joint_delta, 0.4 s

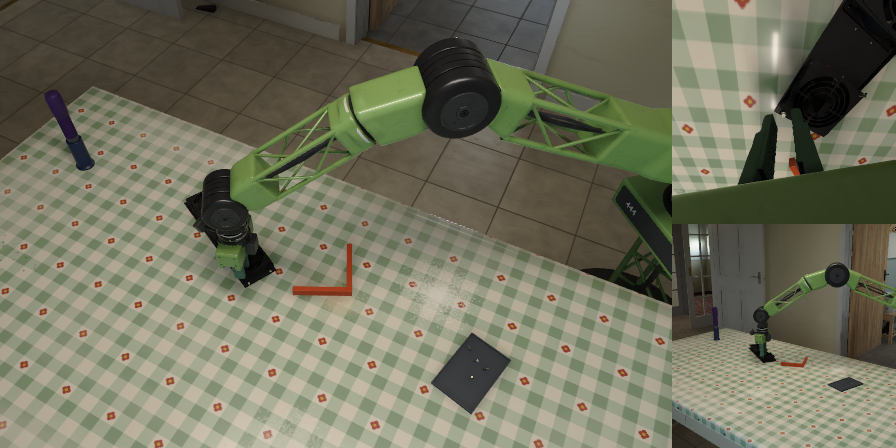R joints 8 63 62 0 56 -165, 1089 -148 38, -1 0 -100, -40 -92 0, 20. Torso joints 605. Base. Camera 1068 584 1084, -16 -60 -78, -97 25 0

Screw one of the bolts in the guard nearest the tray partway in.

R500502500500498501494 B500500500
